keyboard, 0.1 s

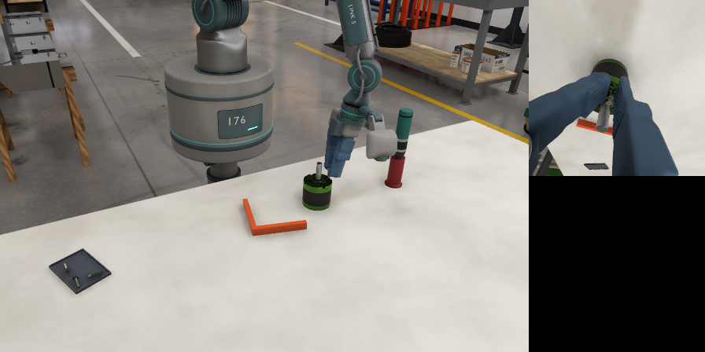R 181 546 967, -21 97 -11, 34 -3 -94, 10. Base. Camera 635, 0 50 87, 100 -1 0

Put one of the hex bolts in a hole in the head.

> x3
